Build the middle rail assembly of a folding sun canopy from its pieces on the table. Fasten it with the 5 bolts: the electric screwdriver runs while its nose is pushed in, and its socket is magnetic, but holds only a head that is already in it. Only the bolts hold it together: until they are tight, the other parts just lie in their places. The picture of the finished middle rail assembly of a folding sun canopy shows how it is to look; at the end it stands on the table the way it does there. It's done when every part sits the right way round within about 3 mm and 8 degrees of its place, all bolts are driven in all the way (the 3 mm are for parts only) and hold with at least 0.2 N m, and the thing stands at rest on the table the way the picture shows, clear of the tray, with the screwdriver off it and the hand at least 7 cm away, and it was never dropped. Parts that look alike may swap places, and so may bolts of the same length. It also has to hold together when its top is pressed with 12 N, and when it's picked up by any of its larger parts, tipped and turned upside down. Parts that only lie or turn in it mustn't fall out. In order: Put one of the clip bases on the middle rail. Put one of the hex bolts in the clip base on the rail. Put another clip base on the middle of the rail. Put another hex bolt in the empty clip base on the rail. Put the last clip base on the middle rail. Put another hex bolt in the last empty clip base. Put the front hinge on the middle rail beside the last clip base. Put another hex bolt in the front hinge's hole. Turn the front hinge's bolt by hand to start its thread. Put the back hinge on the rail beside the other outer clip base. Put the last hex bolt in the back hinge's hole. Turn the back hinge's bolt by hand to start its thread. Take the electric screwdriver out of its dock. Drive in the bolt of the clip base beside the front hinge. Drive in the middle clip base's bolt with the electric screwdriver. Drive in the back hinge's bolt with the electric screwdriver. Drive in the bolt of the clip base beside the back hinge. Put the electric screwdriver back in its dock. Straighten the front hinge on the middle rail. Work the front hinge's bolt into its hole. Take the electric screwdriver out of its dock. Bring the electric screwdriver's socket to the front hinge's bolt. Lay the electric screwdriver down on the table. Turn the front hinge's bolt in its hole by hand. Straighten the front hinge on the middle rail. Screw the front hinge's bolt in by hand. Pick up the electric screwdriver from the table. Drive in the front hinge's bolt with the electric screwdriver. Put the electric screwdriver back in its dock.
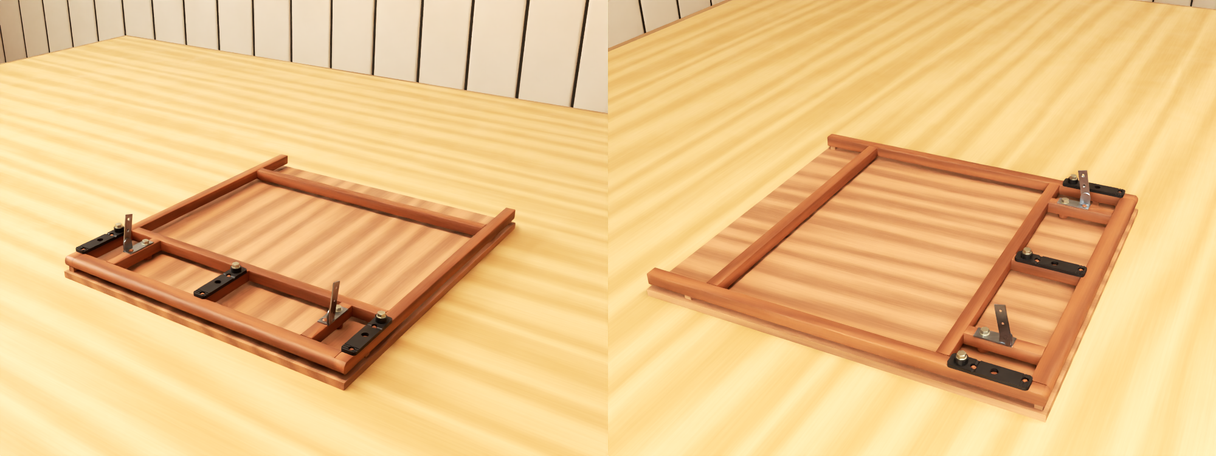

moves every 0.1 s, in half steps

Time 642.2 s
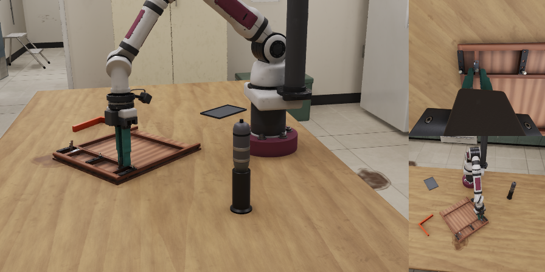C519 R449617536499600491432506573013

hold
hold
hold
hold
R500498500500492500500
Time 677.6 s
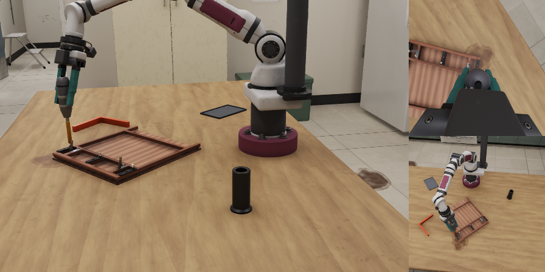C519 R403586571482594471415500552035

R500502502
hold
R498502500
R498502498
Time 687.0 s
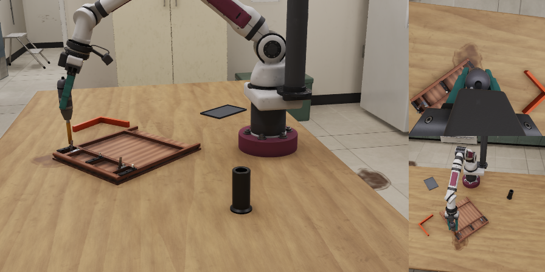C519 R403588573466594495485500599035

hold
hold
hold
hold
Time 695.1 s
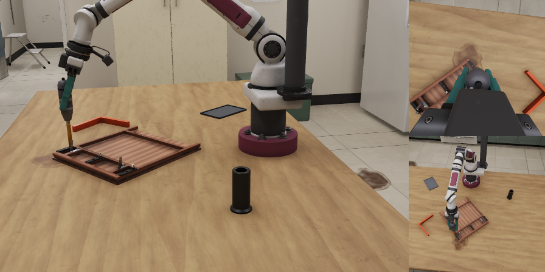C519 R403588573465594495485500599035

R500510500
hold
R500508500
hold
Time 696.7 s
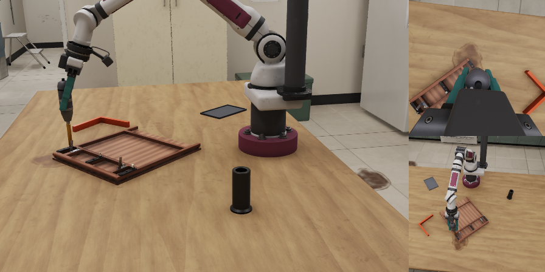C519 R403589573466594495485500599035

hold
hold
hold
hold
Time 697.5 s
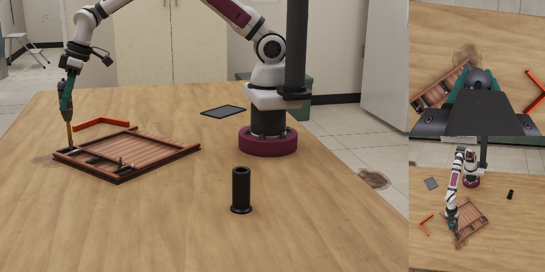C519 R403589573466594495485500599035

hold
hold
hold
hold
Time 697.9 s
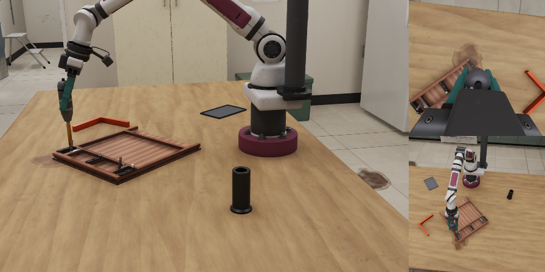C519 R403589573466594495485500599035

R500506498
R503502495502500500500
R504500491504500501500
R505502487508500500500
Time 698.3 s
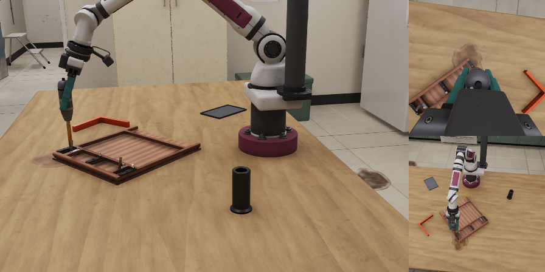C519 R403588572464593498485497599035

R504504482511500498500
R504506481512500501500
R504506481512500501500
R505506479510500500500
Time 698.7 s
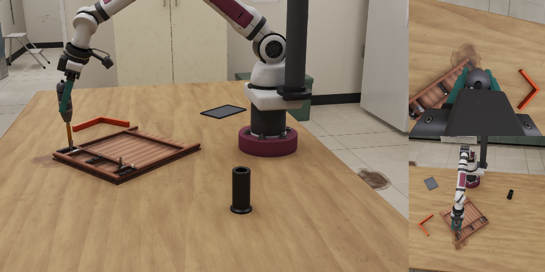C519 R403588569463592509486485598035

R503508478510500500500
R503508478512498501500
R505508479510498500500
R505508479510500502500
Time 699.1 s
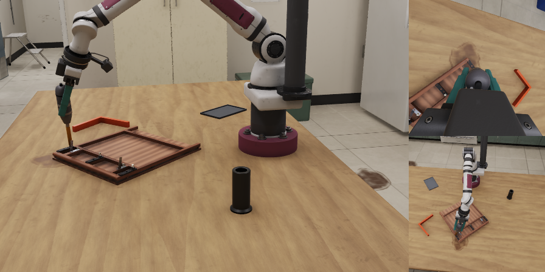C519 R404589565461590521486472595035

R505508479510500502500
R504510481508498500500
R504510482508500500500
R504510484508500502500
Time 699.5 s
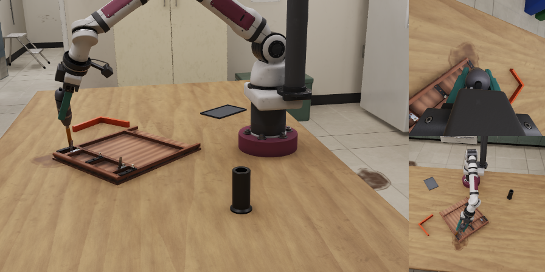C519 R404590562460586531487461591035

R505510489504500501500
hold
R503500497498500498500
R503490497497500497500
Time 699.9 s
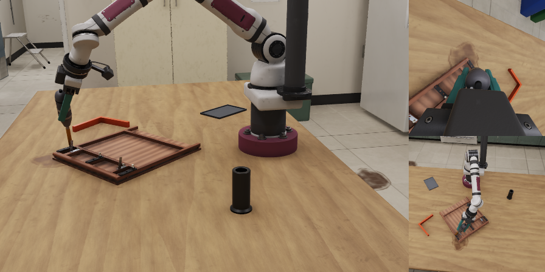C519 R405590561459585534487458590035

R502486498
hold
hold
hold
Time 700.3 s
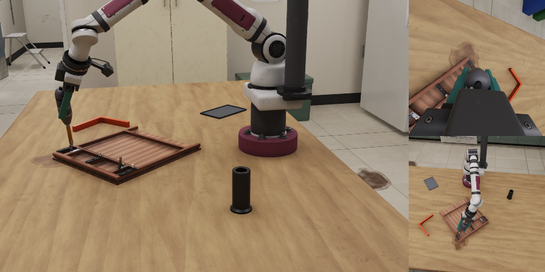C519 R405588561460586532487460591035

hold
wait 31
R502494500500498500500
R503492503498496498500
R507490506496492491500
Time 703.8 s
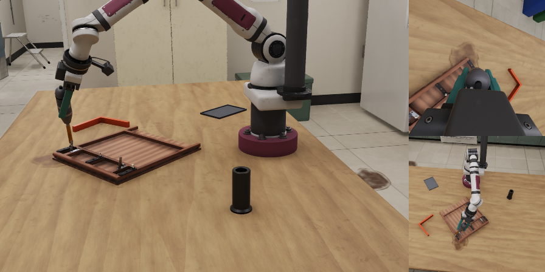C519 R405588561460586531485460590035

R514490511494486482500
R521490517487476476500
R524490520481468473500
R523486517475460476500
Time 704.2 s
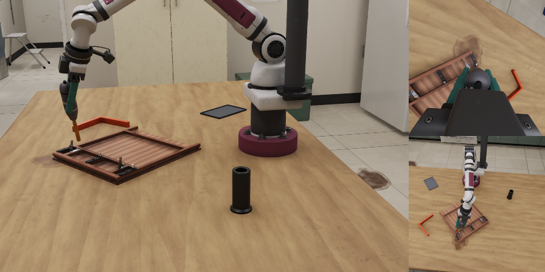C519 R409586564470594518466471589035

R516480512470454481500
R507474506468452489500
R500472500470454497500
R496476499474462504500
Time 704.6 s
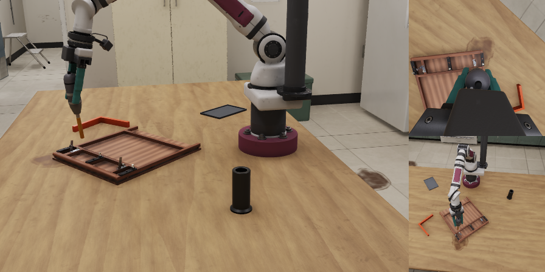C519 R411581566477597489436494577035

R494482499480472508500
R496494499487482505500
R498500500493492503500
R500502500
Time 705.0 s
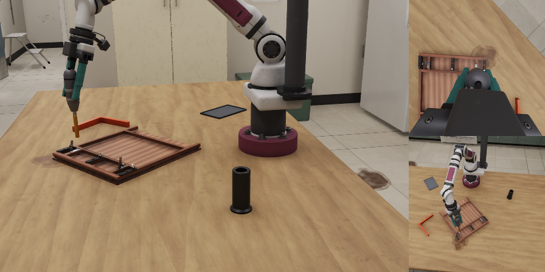C519 R410580566476594475426499567035

hold
hold
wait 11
R500500502
R500510500
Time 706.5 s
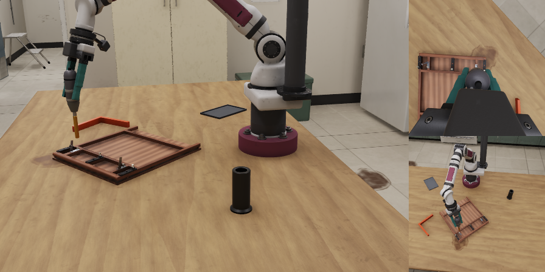C519 R410580566476594475426499567035

R498524500
R497526497
R498518500
R498510500
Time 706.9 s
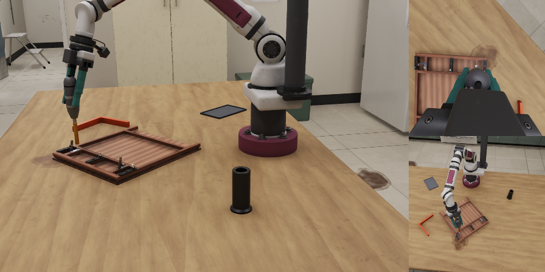C519 R410585565476594475426499567035

R500508500
R500504500
R500502500
R500502502
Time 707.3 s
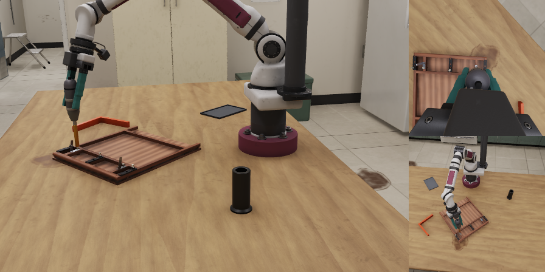C519 R410586565476594475426499567035

hold
R500500500
hold
R500500500
R500500500
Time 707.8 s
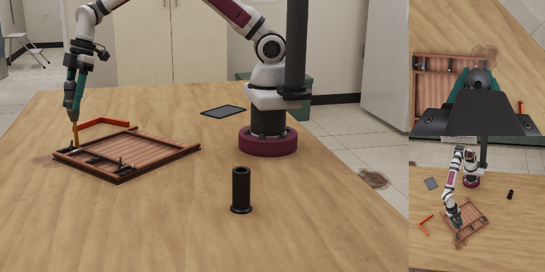C519 R410587565476594475426499567035

R500500498
hold
R500500498
R502500500
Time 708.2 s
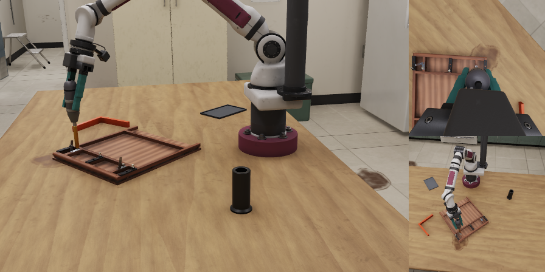C519 R410587565476594475426499567035

R502502502
R501502504
R499502504
R498502500
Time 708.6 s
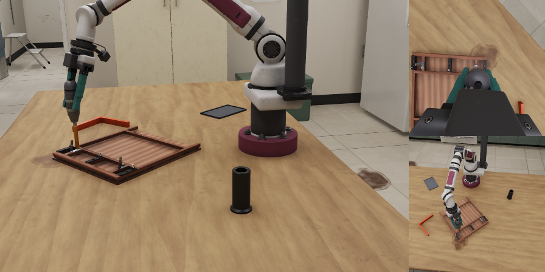C519 R410587566476594475426499567035

R497502497
R497502495
R499502496
R501502494
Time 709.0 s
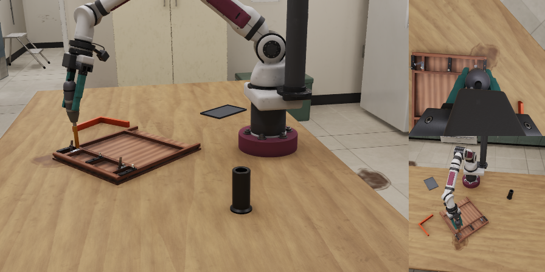C519 R409587565477594477426498567035

R501502496
R500502498
hold
hold
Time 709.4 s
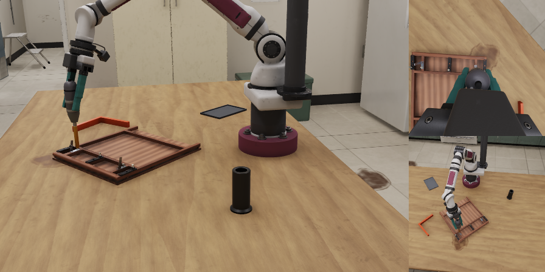C519 R410588565476594477426498567035

hold
hold
hold
hold
hold
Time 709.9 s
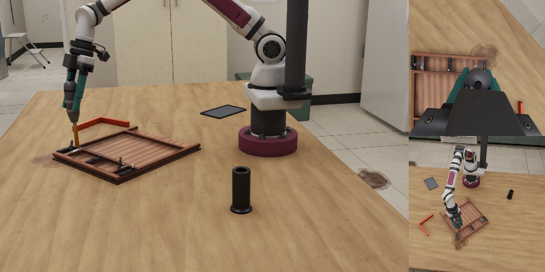C519 R409588565476594477426498567035

hold
hold
hold
hold
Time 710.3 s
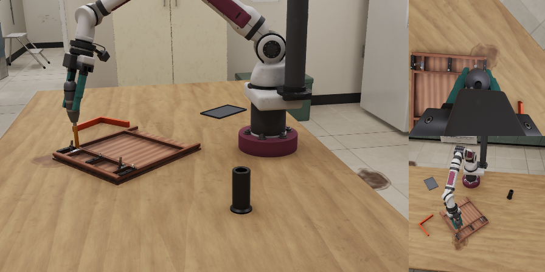C519 R409588565476594477426498567035

hold
hold
hold
R498502498496494499500
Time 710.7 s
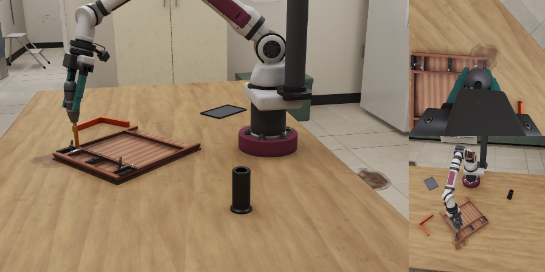C519 R409588565476594477426498567035

R498500498496486499500
R498500498496482499500
R501500496498480502500
R501500494498480502500
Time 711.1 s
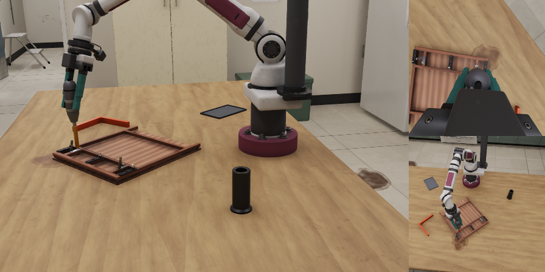C519 R409587565480594473419499558035

R503502495498480500500
R503502497498480500500
R504504499498480500500
R504504501498480498500
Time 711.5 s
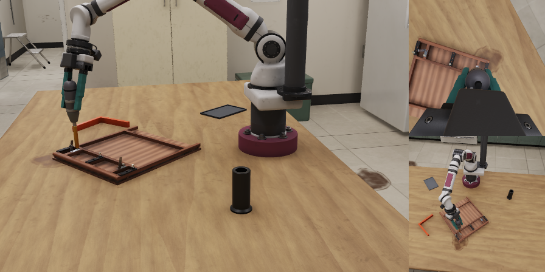C519 R410587565484594471411499546035

R502504502498480498500
R502504502498480498500
R500504498500480498500
R500504498500486500500
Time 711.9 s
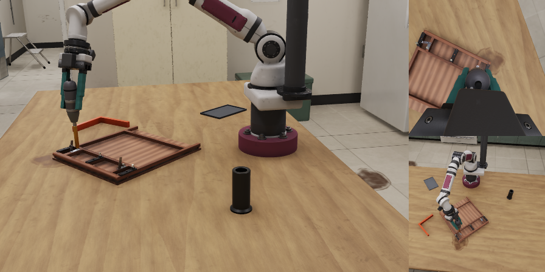C519 R410587565489594468405500532035

R503504497
R502502498498498500500
hold
hold
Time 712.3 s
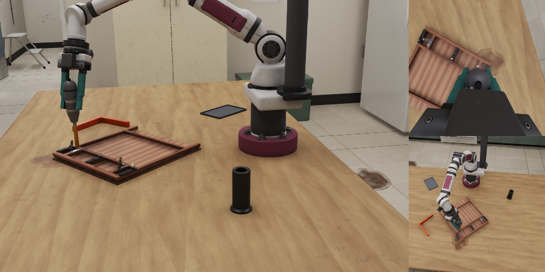C519 R410587565490594469404499529035

hold
hold
hold
hold
hold
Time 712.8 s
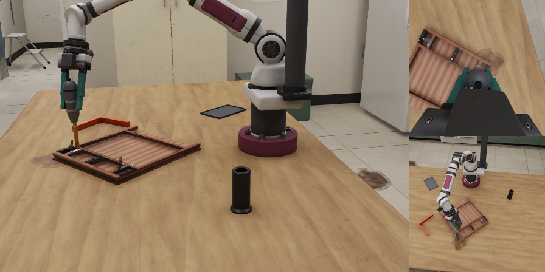C519 R410587565490594468404499529035

hold
hold
hold
hold
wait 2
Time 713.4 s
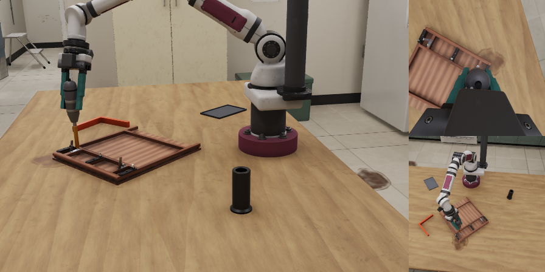C519 R410587565490594468404499529035

R500502498498502500500
R498500500498510500500
R496498499498516500500
R495500497498520500500
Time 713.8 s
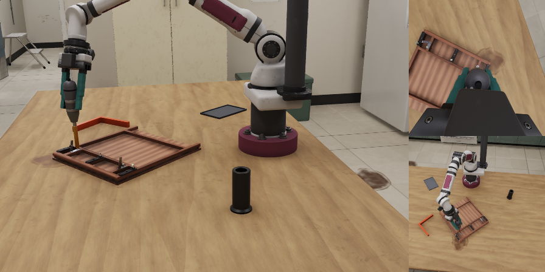C519 R410587565488594469406500535035

R497500495500520500500
R499500496500520502500
R500502498498520502500
R502502502498520500500
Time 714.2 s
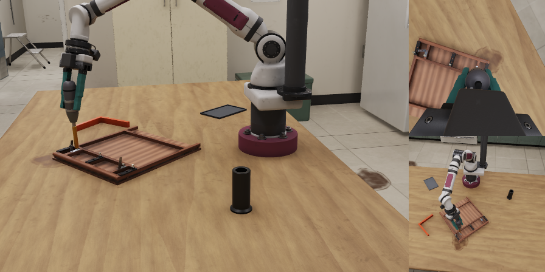C519 R410587564483594471412499548035

R501502504500520500500
R499502504500520500500
R497502503500520500500
R497502503500520498500
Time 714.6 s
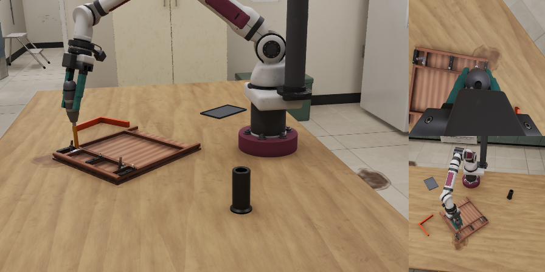C519 R409587565479594473420500560035

R498502502502518500500
R500504500
R502504498500504500500
hold
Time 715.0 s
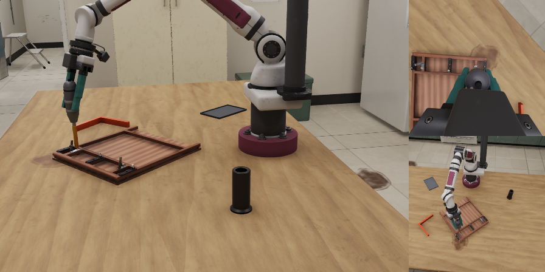C519 R409587565476594475426499567035

hold
hold
hold
hold
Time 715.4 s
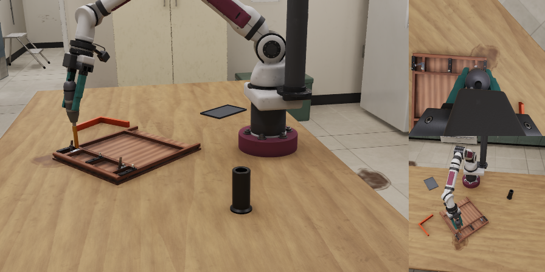C519 R409587565476594475426499567035

hold
hold
hold
hold
hold
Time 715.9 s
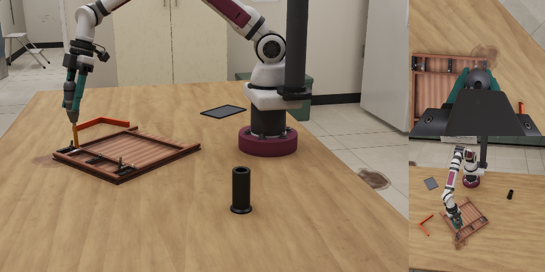C519 R409587565476594475426499567035

hold
hold
hold
hold
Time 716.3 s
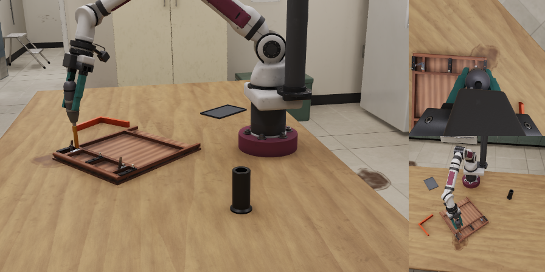C519 R409587565476594475426499567035

R500498498
R500492498
R502486500
R502476502
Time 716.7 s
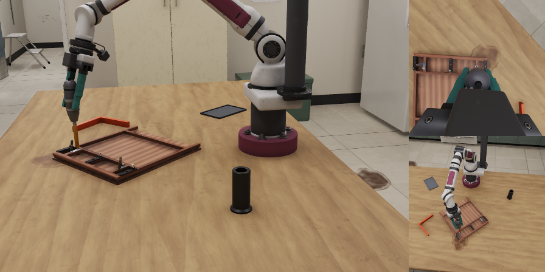C519 R410586565477594475426499567035

R503466503
R503466503
R502474502
R502484502
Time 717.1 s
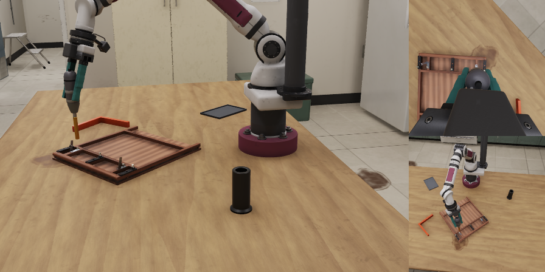C519 R410580566477594475426499567035

hold
hold
R500498500
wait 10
R500502500
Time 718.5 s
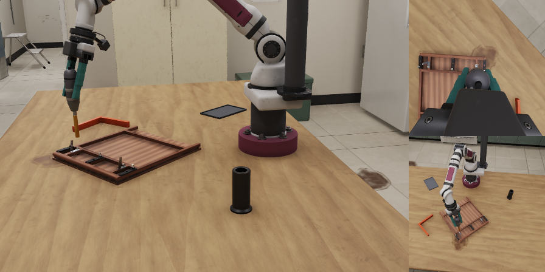C519 R410580566477594475426499567035

R498510500
R498516500
R498518500
R498518500
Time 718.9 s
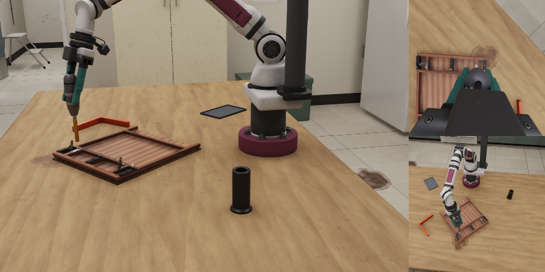C519 R410583566477594475426499567035

R498514500
R498512498
R498508500
R500506500
